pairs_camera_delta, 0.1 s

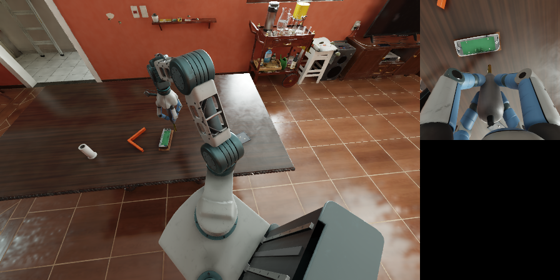R -209 -133 855, 1 57 82, 82 -47 32, 28, tips 0 -24 156, 24 0 157, 0 23 157, -23 0 157. Base. Head -48 53. Camera 795, 0 -60 -80

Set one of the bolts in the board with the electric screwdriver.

position x=-48 y=+16 z=-4 rotation rx=+8.5 ry=+1.8 rz=-5.1 grip=-15 thumb thumb_x=-1 thumb_y=+21 thumb_z=-11 index index_x=-39 index_y=+11 index_z=-27 middle middle_x=-5 middle_y=-41 middle_z=-29 ring ring_x=+42 ring_y=+10 ring_z=-31 | base forward=+0 left=+0 turn_left=+0.0 | head pan=+0.1 tilt=+0.0
